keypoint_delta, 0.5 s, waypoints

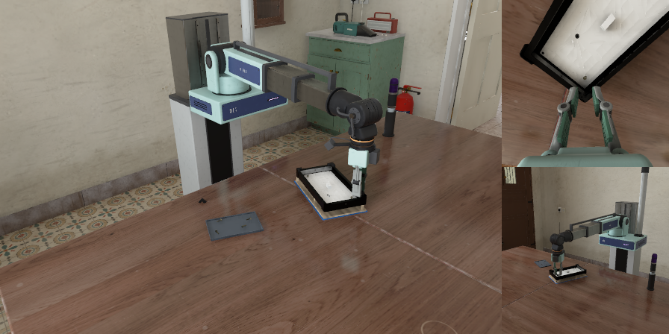R 281 589 1017, 0 100 0, 51 0 86, 25. Base. Camera 658, -2 44 90, 100 5 0

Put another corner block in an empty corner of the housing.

R500507500513501521488501479
